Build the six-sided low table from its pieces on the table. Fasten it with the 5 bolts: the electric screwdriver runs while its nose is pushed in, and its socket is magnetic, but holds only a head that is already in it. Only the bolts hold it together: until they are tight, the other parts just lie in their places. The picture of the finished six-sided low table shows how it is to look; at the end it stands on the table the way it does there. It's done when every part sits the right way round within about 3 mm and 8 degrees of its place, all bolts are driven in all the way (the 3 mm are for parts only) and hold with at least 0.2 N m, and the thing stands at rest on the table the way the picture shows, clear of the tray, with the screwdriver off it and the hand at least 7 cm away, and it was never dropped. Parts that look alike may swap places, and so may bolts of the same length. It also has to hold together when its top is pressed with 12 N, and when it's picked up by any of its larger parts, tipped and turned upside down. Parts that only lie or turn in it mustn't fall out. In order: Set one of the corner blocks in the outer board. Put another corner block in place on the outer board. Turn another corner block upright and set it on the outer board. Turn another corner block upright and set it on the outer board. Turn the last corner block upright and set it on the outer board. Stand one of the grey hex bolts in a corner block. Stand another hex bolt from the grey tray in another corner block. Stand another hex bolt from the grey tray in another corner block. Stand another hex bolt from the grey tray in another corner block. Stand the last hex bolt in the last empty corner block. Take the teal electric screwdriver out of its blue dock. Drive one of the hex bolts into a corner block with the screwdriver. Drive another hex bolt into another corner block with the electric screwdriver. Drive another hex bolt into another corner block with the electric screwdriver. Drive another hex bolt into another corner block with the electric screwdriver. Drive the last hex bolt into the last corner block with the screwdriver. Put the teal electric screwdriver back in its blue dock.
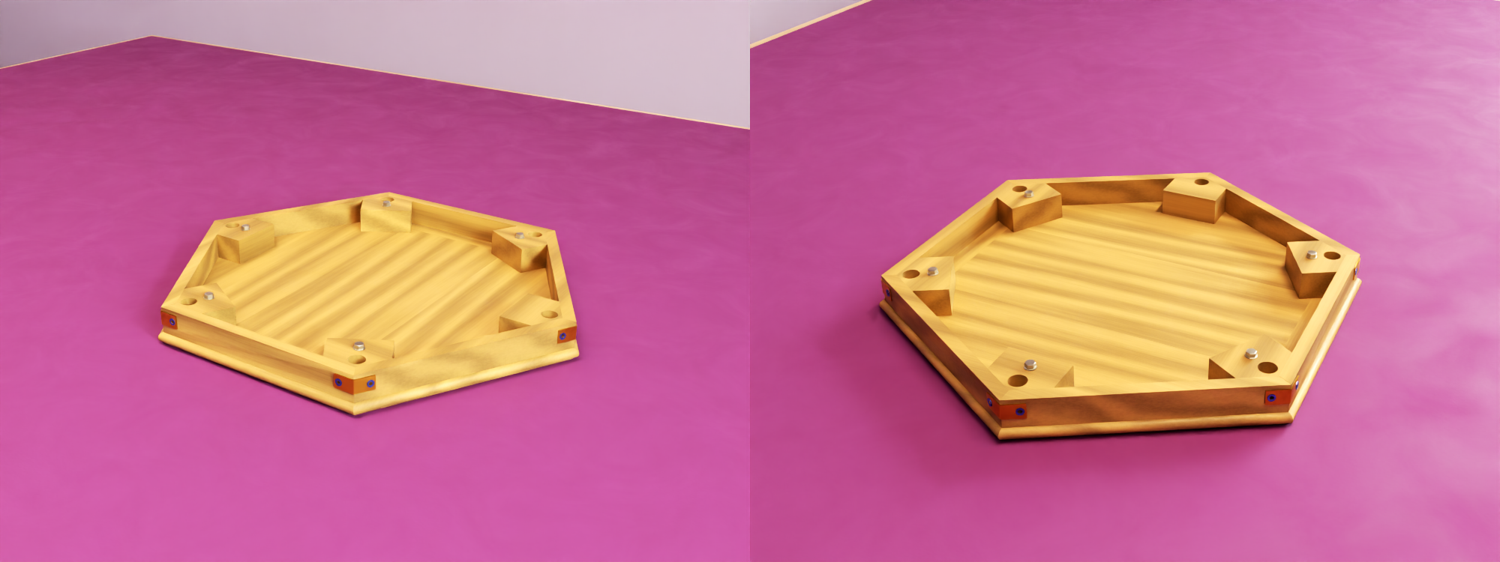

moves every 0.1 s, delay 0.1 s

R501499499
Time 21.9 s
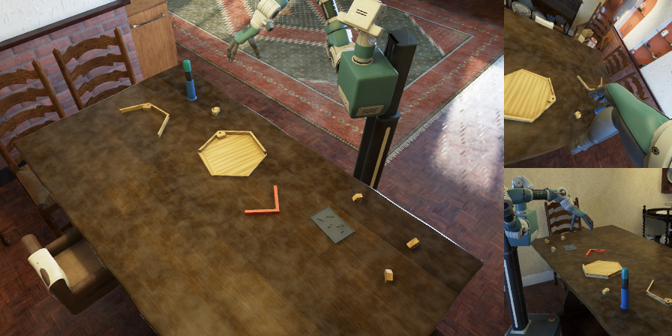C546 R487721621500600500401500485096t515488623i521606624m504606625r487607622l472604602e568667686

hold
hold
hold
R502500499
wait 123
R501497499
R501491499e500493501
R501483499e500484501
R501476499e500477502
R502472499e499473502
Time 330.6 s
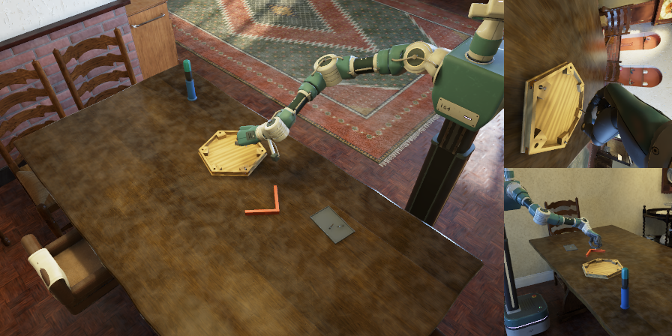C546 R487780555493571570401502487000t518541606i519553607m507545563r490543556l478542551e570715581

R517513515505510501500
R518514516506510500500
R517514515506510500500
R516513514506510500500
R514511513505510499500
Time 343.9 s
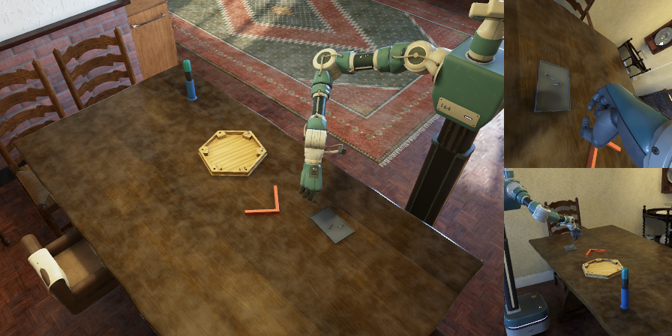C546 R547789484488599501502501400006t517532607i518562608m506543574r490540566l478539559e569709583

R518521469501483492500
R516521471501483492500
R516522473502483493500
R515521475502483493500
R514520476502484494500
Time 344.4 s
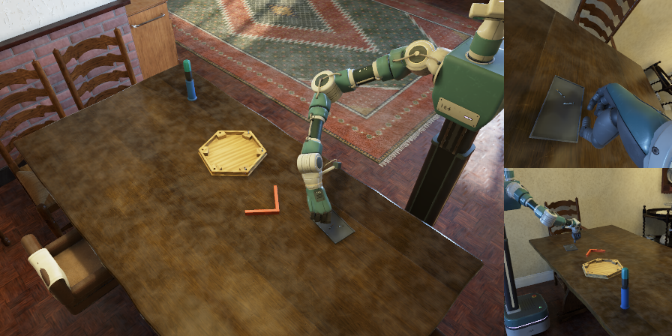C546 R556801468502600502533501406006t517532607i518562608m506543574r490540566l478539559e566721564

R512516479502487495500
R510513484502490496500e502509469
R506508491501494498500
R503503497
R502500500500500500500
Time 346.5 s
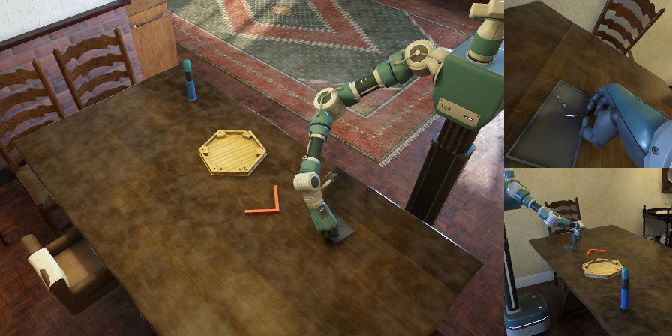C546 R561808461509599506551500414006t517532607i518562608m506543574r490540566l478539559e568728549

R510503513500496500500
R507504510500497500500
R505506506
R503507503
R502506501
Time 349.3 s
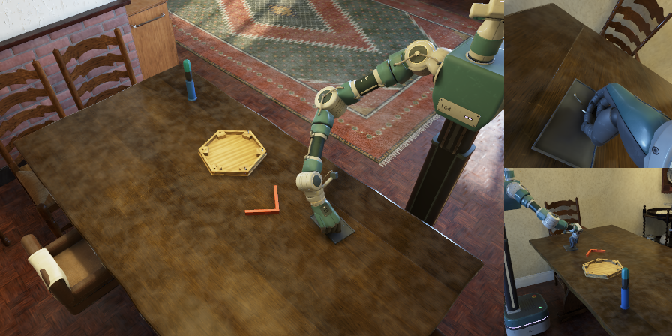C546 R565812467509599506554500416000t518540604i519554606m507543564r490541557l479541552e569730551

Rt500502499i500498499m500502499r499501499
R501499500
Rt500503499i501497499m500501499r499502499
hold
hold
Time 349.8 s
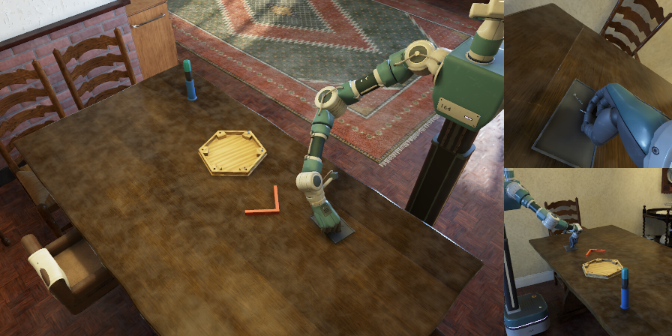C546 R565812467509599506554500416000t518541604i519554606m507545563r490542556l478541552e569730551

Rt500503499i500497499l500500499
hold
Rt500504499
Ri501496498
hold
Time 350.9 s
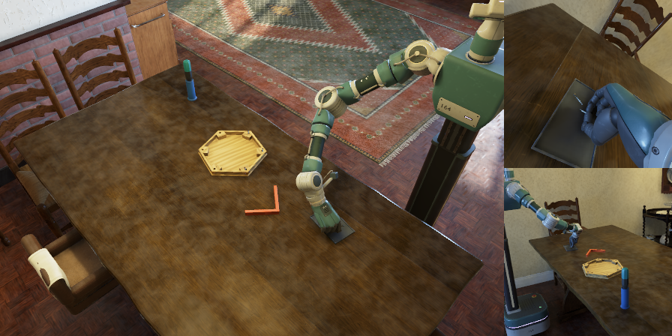C546 R565812467509599506554500416000t518541605i520554607m507545563r489543556l478541551e569730551

R501490501
R499482502
R494477507
R484480518
R474487529
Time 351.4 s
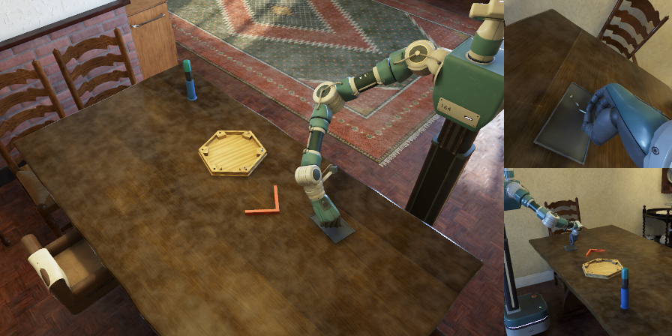C546 R562804469509599506554500416000t518541605i520554607m507545563r489543556l478541551e567727554

R470490535t501504498
R470491535
R471491532e497488514
R473491528
R478493523
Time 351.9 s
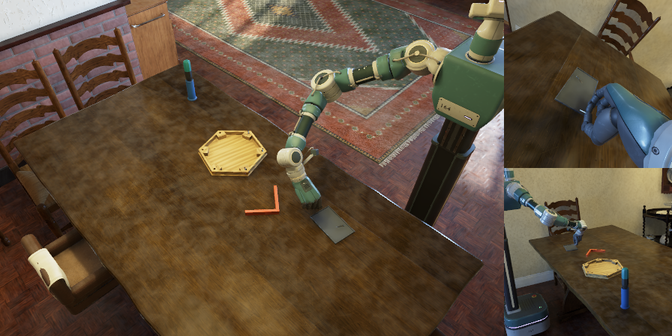C546 R545799488509599506554500416000t518541605i520554607m507545563r489543556l478541551e566719566

R485495517
R494497509
R499498503
hold
hold
hold
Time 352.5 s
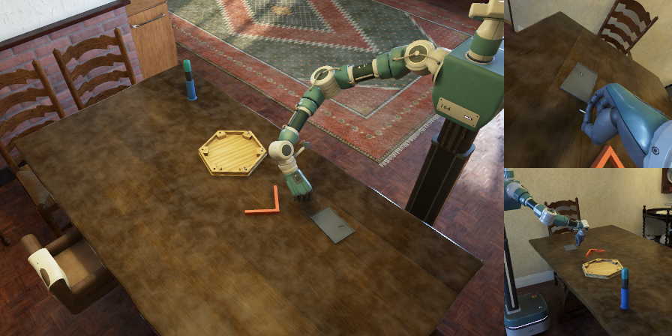C546 R541798492509599506554500416000t518541605i520554607m507545563r489543556l478541551e566718567

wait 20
R498490501499502502500
R494478502498504504500
R489466504497505506500
R487460504496506507500
R485457504496508508500
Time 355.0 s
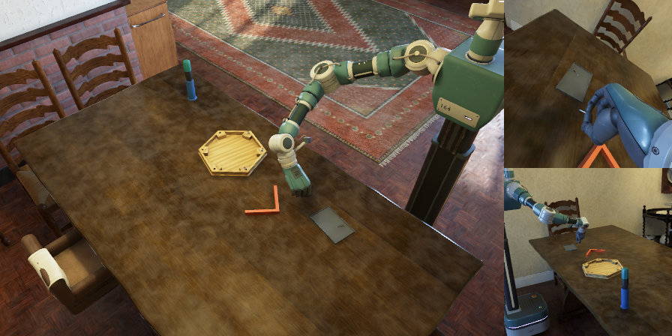C546 R537788493503600503549501413000t518541605i520554607m507545563r489543556l478541551e565711575

R485458504496508508500e500474521
R484460504497507508500
R483464504497507508500
R483472504497508509500
R484479505497508509500t501503498
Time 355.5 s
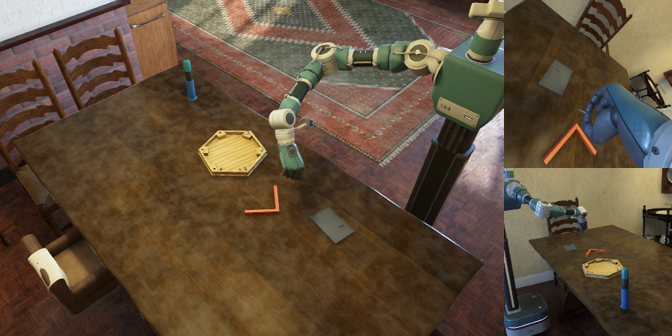C546 R527767495488599497536502407000t518541605i520554607m507545563r489543556l478541551e566700584

R486486504498507509500
R487490503498507509500
R488493502498507509500
R488494503498507509500
R488496503498508509500
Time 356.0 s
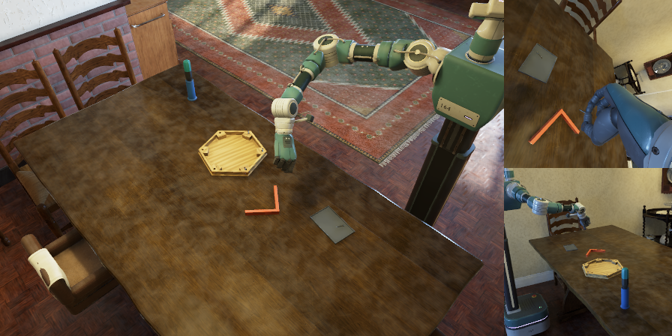C546 R519761497473596496524503403000t518541605i520554607m507545563r489543556l478541551e568696588

R487497503499508509500
R487498503499507509500
R486499503499507509500
R487501504500508509500t501504498
R487502503500508509500
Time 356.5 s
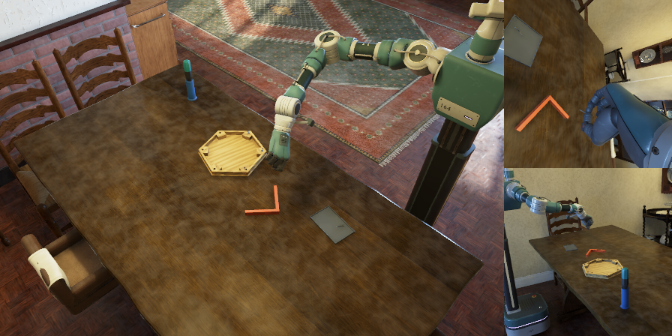C546 R510760499456590499509503400000t519541605i520554607m507545563r489543556l478541551e569694590

R487502502500507510500
R488503502500507510500
R489505502501507509500
R489506502501508509500
R487508502501508509500
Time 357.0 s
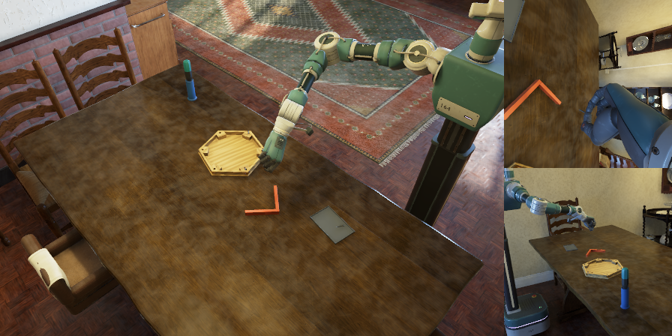C546 R502762501443582507495505400000t519541605i520553607m507545563r489543556l478541551e569697589

R486510502501507510500
R483515503502507510500
R482521504502508509500
R482526503502508509500
R483530503503507509500
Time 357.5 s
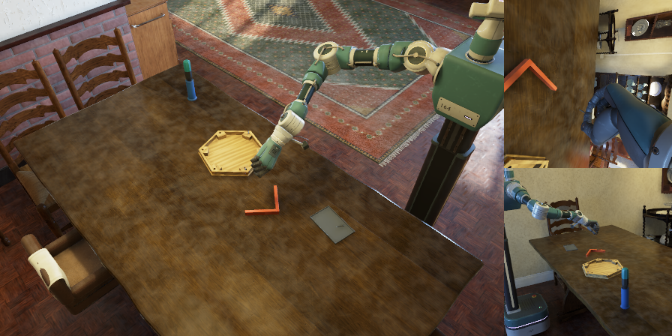C546 R493769503433572516481505402000t519541605i520553607m507545563r489543556l478541551e569705586

R485532502503507509500
R485532502503507509500
R487530502503507509500
R489526502503506508500e507527479
R494516501
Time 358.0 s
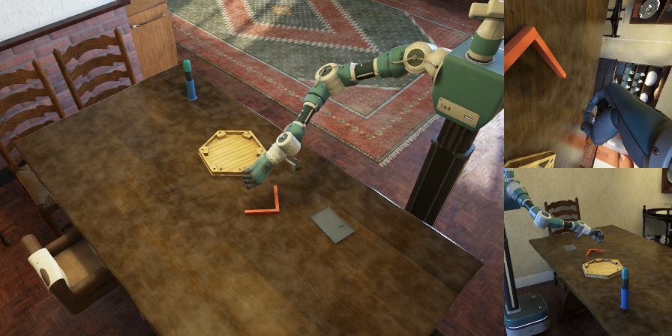C546 R483786505425559530467506406000t519541605i520553607m507545563r489543556l478541551e573725574

R498505500500501502500
hold
hold
hold
hold
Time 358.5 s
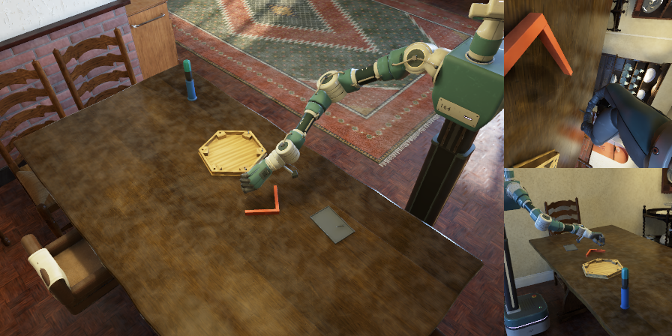C546 R482789505424557532465506407000t519541605i520553607m507545563r489543556l478541551e573727572

B500498500
B500491500
B500482500
B500474500
B500467500
B500460500
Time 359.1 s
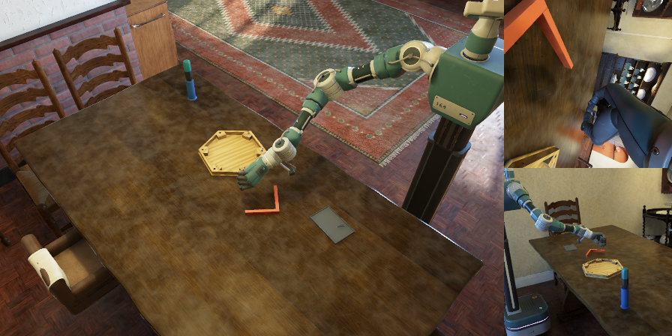C546 R477789511424557532465506407000t519541605i520553607m507545563r489543556l478541551e567727580

B499456500
B499454500
B499454500
B500455500
B500458500
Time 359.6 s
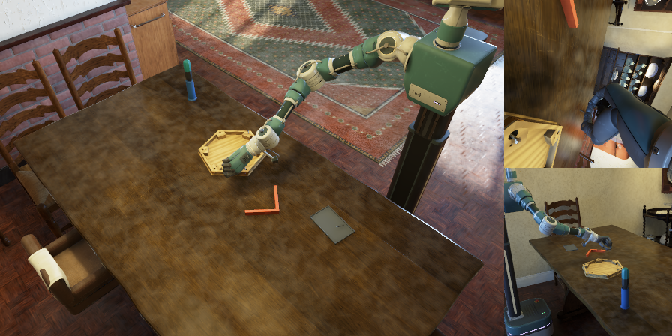C546 R461789529424557532465506407000t519541605i520553607m507545563r489543556l478541551e551727598

B500462500
B500468500
B500476500
B500484500
B500493501
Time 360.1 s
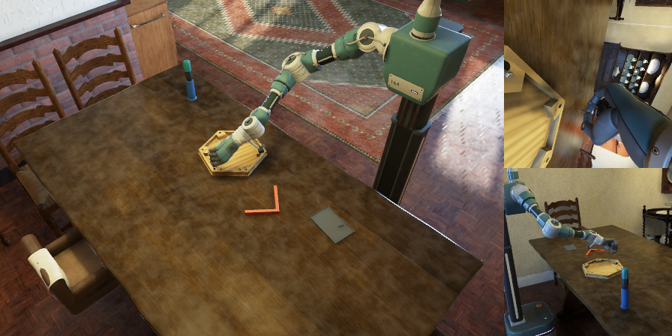C546 R449789542424557532465506407000t519541605i520553607m507545563r489543556l478541551e540727609

hold
hold
hold
hold
hold
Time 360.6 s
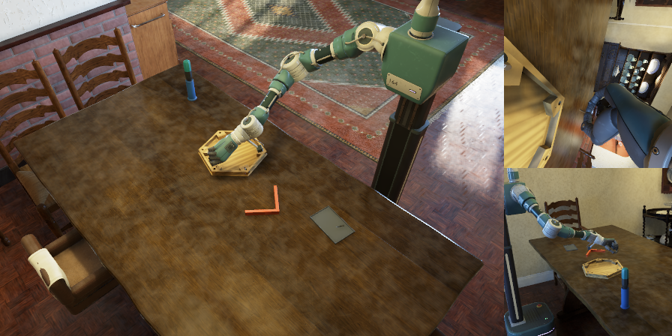C546 R449789541424557532465506406000t519541605i520553607m507545563r489543556l478541551e540727609

hold
hold
hold
hold
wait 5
R501503500
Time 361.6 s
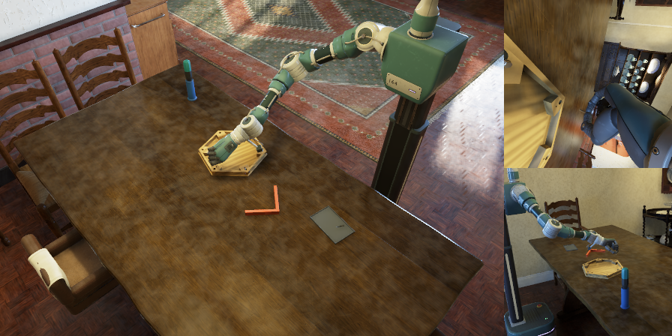C546 R449789542424557532465506406000t519541605i520553607m507545563r489543556l478541551e540727609

R499511499
R498517498
R499518498
R501516500
R502513501
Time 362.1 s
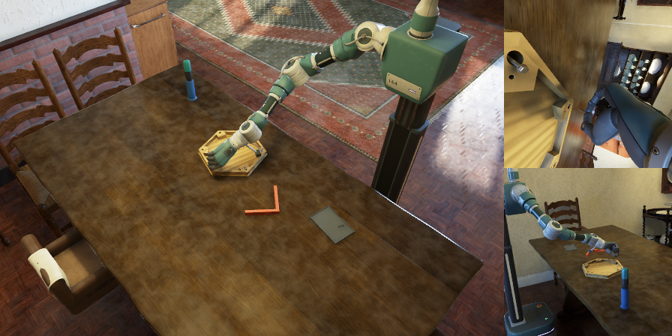C546 R448797541424557532465506406000t519541605i520553607m507545563r489543556l478541551e542731605

R502508500
R502503500
hold
hold
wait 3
Ri500496498
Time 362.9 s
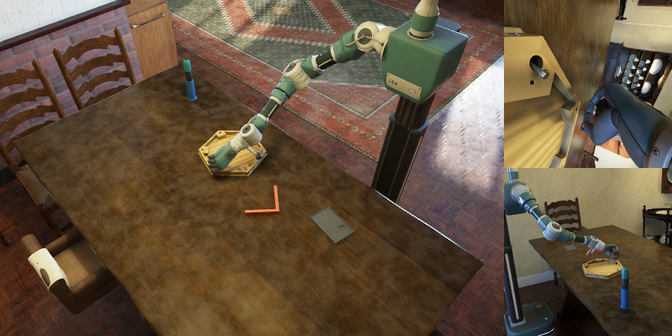C546 R448800541424557532465506406000t519541605i520553607m507545563r489543556l478541551e543733604

hold
hold
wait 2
R501500500
R502501501
R503502501
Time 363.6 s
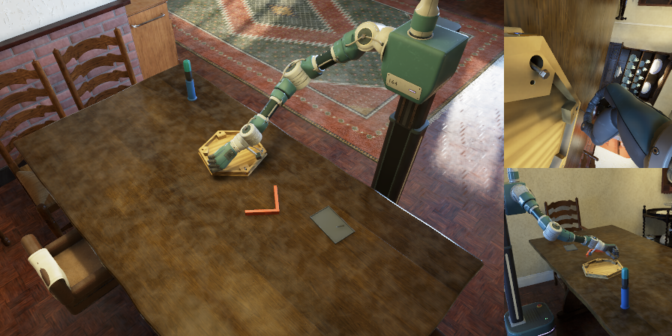C546 R448800542424557532465506406000t519541606i519553607m507545563r489543556l478541551e543733603

R503503500
R503503499
R503503499
R503503500
R503503500
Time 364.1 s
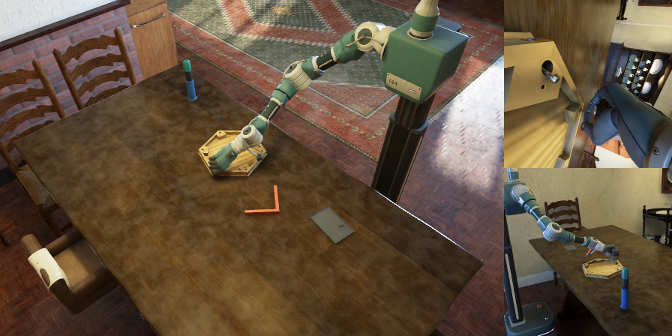C546 R449802541424557532465506406000t519541606i519553607m507545563r489543556l478541551e544734603

hold
R502500499
hold
hold
hold
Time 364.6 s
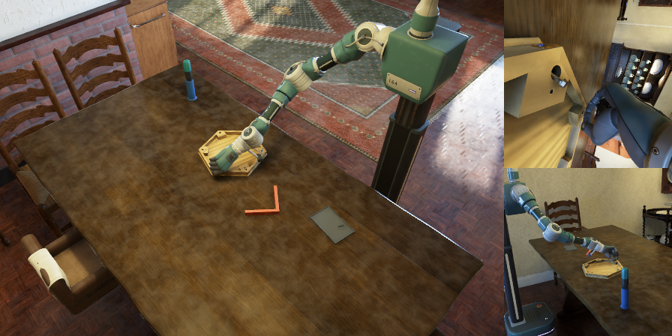C546 R449803541424557532465506406000t519541606i519553607m507545563r489543556l478541551e544735602

hold
Rt500503499i501497499
Rt500501500i500499500
Rt500499500i500501500
Rt500498500i500502500
Rt500497500i500503500
Rt500494500i499506500m500499503r500498502l500499502
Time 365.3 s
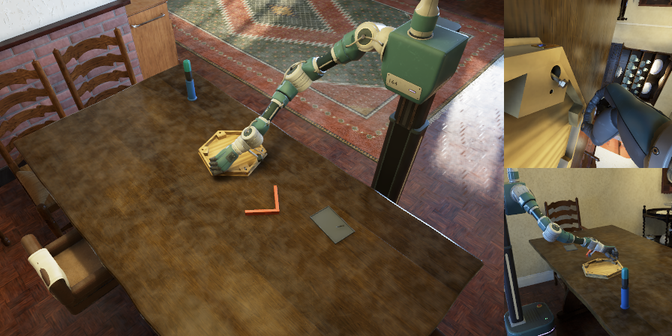C546 R449803541424557532465506406000t519539606i519555607m507545563r489543556l478541551e544735602

Rt499494500i499506500m500499506r500499504l500499503
Rr500498507l501498506
Ri499503501m500500506l501500504
Rt499499501m500500506r500500504l501500502
Rm500500502r500500502l500500502
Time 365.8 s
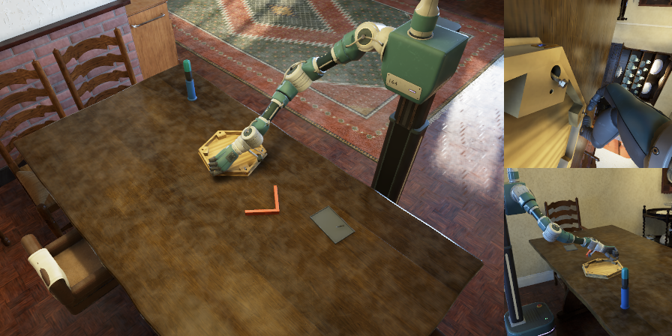C546 R449803541424557532465506406005t518533606i518562608m507544571r490541563l479540556e544735602

Rm500500502r500500502
Rt500499500m500500502
Rr500500502l500500502
hold
Rr500499501
R502498500
R505493499
R509486497
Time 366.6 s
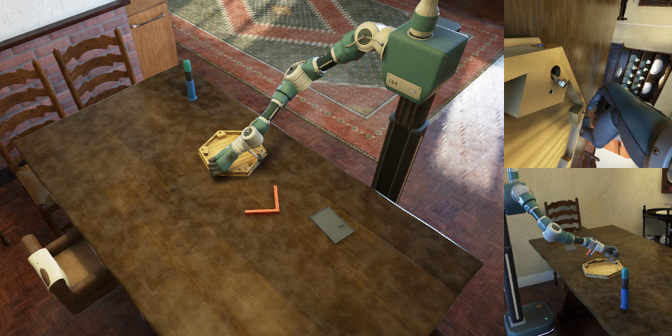C546 R449803541424557532465506406006t517532606i518562608m507544574r490540566l478540559e544735603

R510478496
R508474498
R506476499
R505480499
R503488499
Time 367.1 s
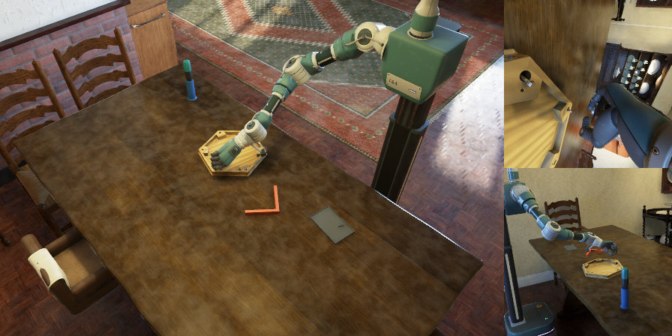C546 R453792540424557532465506406006t517532606i518562608m507544574r490540566l478540559e542729610

hold
hold
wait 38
R503498497499501499500e497497499
R507496493496503498500e495495498
R511494487492504495500e494493498
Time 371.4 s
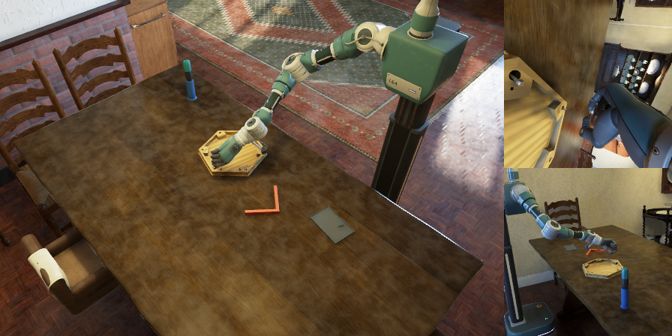C546 R454790539425558532465505407006t517532606i518562608m507544574r490540566l478540559e542728610

R517494482488506492500e492490498
R522494479484508490500e490487499
R527494479482510488500e489485499
R532494481481512485500e489482500
R536496484481515483500e488480500
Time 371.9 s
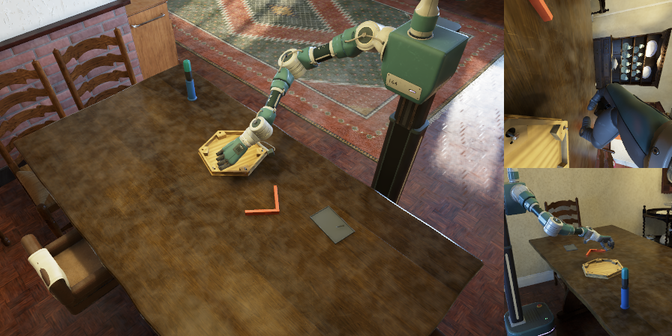C546 R465788529441577523451488414006t517532606i518562608m507544574r490540566l478540559e536721609

R539498489482517482500e488480501
R540500495483519481500e490479502
R540501501485520481500e491479503
R539502506487521482500e493480504
R536502511489521484500e494482505
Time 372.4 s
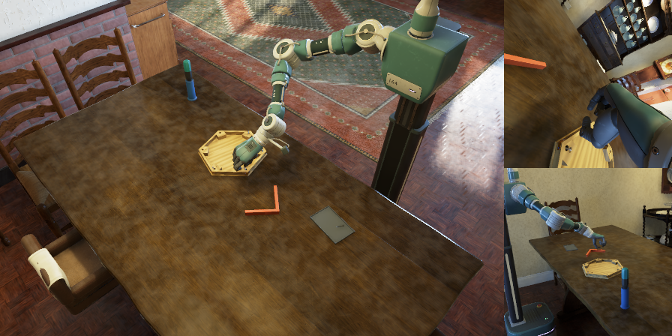C546 R484788525472595511424484437006t517532606i518562608m507544574r490540566l478540559e532712610

R532502513492520486500e495483505
R527502514494518488500e497486504
R522501512496514491500e498489503
R516501509497510494500
R510501505499506496500
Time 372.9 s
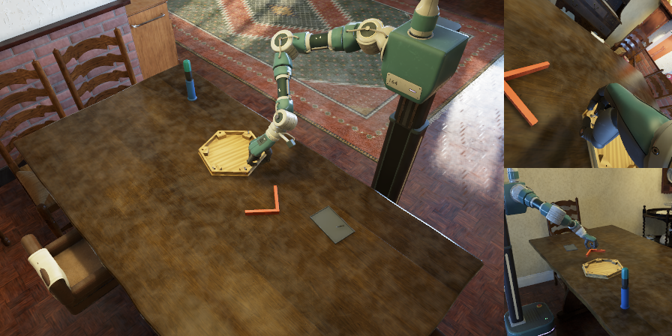C546 R501790531498600501405498469006t517532606i518562608m507544574r490540566l478540559e530704613

hold
Re498497499
R501499499500500500500
hold
hold
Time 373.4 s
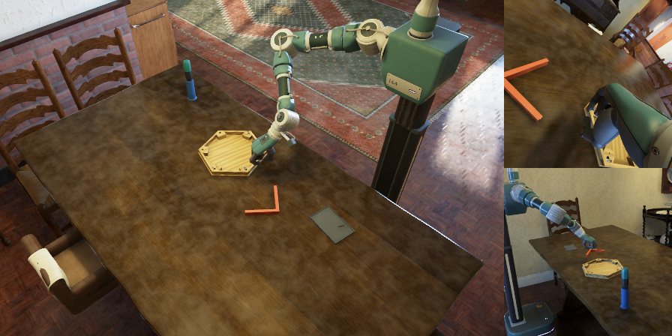C546 R502790532500600500404500473006t517532606i518562608m507544574r490540566l478540559e529703613

hold
B495505500
B486515500
B474526500
R506497500 B465535500
